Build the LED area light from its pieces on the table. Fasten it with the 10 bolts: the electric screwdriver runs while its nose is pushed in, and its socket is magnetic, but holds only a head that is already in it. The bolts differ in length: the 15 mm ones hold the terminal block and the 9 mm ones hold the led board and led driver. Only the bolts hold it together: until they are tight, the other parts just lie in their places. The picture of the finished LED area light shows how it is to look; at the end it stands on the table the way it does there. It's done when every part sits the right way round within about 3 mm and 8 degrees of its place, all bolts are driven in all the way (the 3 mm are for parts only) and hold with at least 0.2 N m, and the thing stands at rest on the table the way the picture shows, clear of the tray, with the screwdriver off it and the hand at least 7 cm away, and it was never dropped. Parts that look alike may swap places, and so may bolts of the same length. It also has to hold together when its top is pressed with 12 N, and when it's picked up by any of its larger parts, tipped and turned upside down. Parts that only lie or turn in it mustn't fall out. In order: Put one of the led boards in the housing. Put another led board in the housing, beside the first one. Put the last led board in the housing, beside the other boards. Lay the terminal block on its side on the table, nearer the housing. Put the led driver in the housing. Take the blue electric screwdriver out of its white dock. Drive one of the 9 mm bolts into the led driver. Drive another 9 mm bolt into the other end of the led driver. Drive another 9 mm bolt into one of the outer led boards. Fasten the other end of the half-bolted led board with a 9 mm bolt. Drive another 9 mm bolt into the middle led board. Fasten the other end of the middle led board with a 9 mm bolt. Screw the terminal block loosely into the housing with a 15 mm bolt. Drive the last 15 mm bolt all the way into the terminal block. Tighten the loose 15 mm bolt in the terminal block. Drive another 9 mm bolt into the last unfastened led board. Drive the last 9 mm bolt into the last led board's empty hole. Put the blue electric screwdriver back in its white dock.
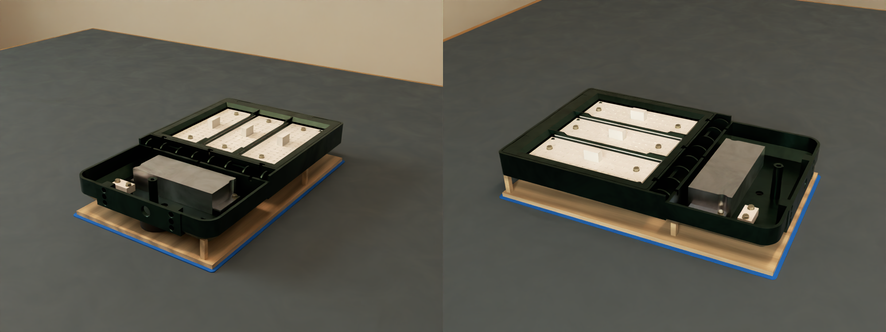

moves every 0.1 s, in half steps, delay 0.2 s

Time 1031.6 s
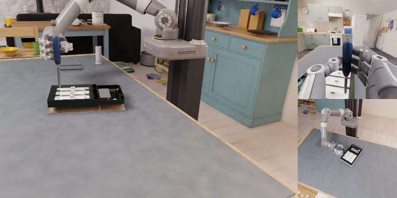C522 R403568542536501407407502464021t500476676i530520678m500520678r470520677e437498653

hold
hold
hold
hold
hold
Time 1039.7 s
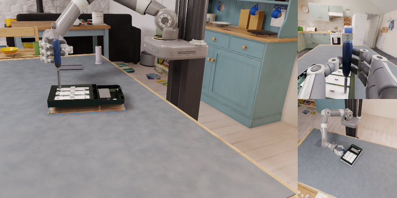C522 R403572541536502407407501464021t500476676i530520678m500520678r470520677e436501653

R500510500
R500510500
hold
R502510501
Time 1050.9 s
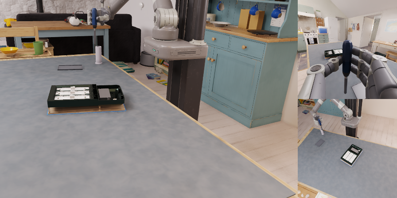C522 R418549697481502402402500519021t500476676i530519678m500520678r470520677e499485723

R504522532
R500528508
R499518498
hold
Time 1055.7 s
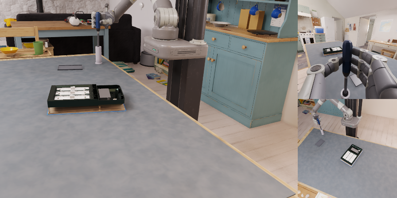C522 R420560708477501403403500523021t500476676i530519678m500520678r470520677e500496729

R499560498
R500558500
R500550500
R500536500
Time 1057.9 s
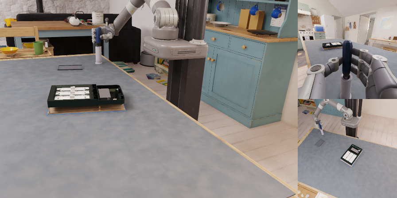C522 R420580708477501403403501523021t500475676i530519678m500519678r470520677e496508734

R499504502501500502500
hold
hold
hold
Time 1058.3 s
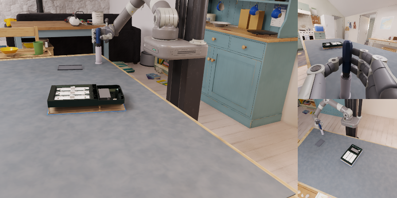C522 R420581708477501403403500523021t500475676i530519678m500519678r470520677e496509734

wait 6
R501498498
hold
hold
hold
Rr500491497
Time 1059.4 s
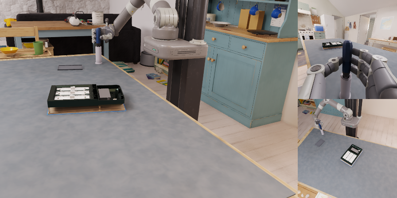C522 R420581708477501403403500523021t500475676i530519678m500519678r470520677e496509734

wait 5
R502504501
R502510501
hold
Rm500487495
hold
hold
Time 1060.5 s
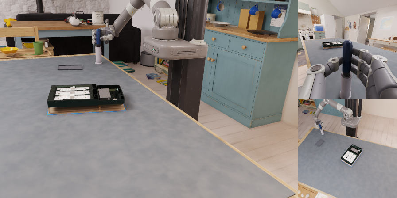C522 R420582708477501403403500523021t500475676i530519678m500519678r470520677e496510734

Rt500521492
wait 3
R499502498
R499508498
R500508500
R500504500
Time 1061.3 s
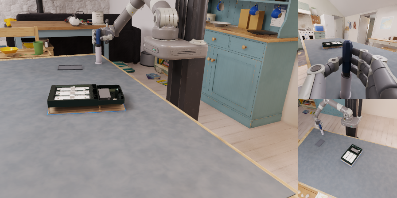C522 R420583708477501403403500523021t500476676i530519678m500519678r470520677e496510734

hold
hold
hold
hold
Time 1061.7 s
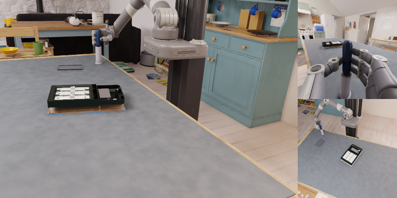C522 R420584708477501403403500523021t500476676i530519678m500519678r470520677e496511734

Rt500516494i500493498m500490497r500493498
Rt500505498i500498499m500497499r500497499
Rt500499500i500501500m500501500r500501500
Rt500498500i500502500m500502500r500502500
Rt500497500i500503500m500503500r500503500
Rt500496500i500504500m500504500r500504500
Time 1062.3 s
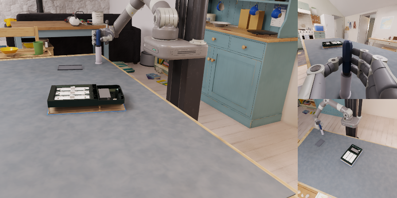C522 R420584708477501403403500523024t500474676i530521678m500521678r470522678e496511734

Rt500496500
Rt500498500i500504500m500504500
Ri500503500r500502500
hold
Rt500497500i500505500m500504500r500505500
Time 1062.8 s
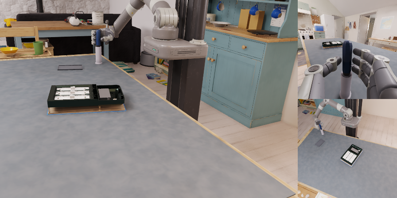C522 R420584708477501403403500523034t500470676i530526678m500527678r470526678e496511734

Rt500494500i500507500m500507500r500507501
Rm500506500
Rr500504500
hold
hold
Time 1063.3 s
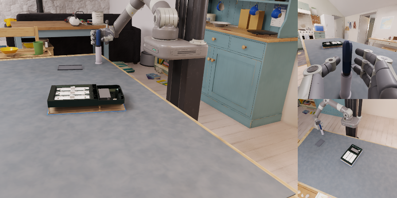C522 R420584708477501403403500523045t500465676i530533678m500533678r470533678e496511734

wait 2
R501500502
R503500518
R509498535
R514494552
R516488566
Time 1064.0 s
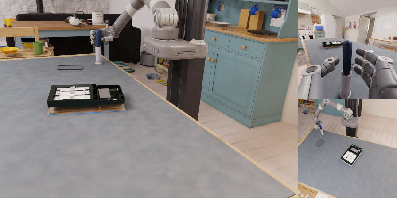C522 R421584711477501403403500523046t500464676i530534678m500533678r470534678e497513735

R518480574
R518472574
R515470564
R512472547
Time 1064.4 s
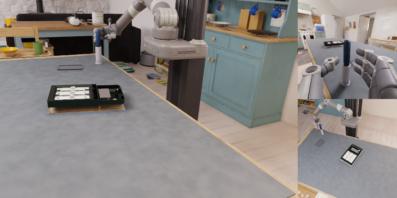C522 R424580726477501403403500523046t500464676i530534678m500533678r470534678e501519738

R505482524
R502494506
hold
R500500500
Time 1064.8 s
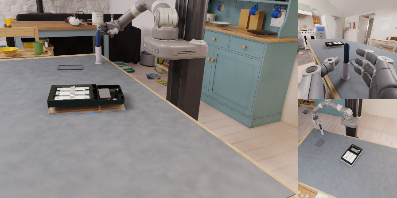C522 R426575735477501403403500523046t500464676i530534678m500533678r470534678e502521739

hold
hold
hold
hold
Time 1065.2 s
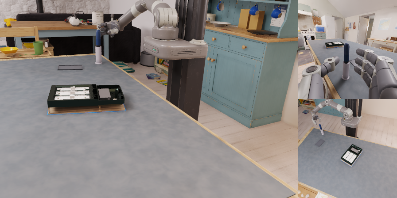C522 R426575735477501403403500523046t500464676i530534678m500533678r470534678e502522739

hold
hold
hold
hold
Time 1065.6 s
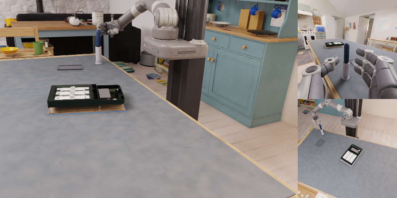C522 R426575735477501403403500523046t500464676i530534678m500533678r470534678e502522739

hold
hold
hold
hold
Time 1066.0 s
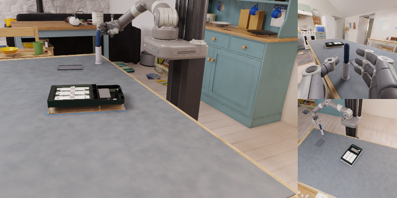C522 R426576735477501403403500523046t500464676i530534678m500533678r470534678e502522739

done
